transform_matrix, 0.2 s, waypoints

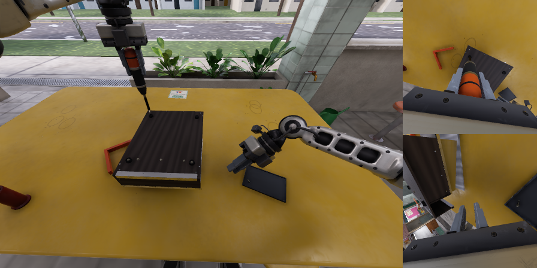R 355 -107 91, -18 67 -72, 15 -71 -69, 20. L 579 214 323, 1 0 -100, 16 -99 0, 34. Base. Head 0 45. Camera 122 0 488, 71 0 -71, 0 -100 0
right matrix: 0.973 0.147 -0.180 0.355 0.231 -0.708 0.667 -0.107 -0.029 -0.691 -0.723 0.091; gripper: 0.020
left matrix: 0.987 0.164 0.006 0.579 0.164 -0.987 0.001 0.214 0.006 0.000 -1.000 0.323; gripper: 0.034
base: 0.000 0.000 0.000
head: 0.000 0.787

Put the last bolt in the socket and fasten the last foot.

right matrix: 0.979 -0.103 -0.179 0.347 0.019 -0.819 0.574 -0.115 -0.205 -0.565 -0.799 0.077
left matrix: 0.984 0.176 0.006 0.579 0.176 -0.984 -0.005 0.212 0.005 0.006 -1.000 0.323; gripper: 0.024
head: 0.003 0.787
